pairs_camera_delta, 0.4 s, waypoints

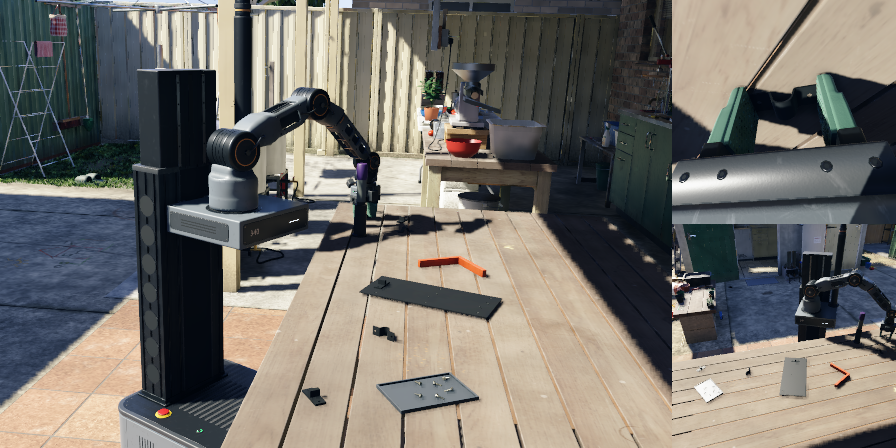R 100 -32 2386, -2 97 25, 75 -15 64, 54. Base. Camera 571, 3 -97 -25

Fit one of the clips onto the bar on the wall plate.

position x=+0 y=-13 z=-4 rotation rx=+0.1 ry=+0.6 rz=+0.0 grip=-10
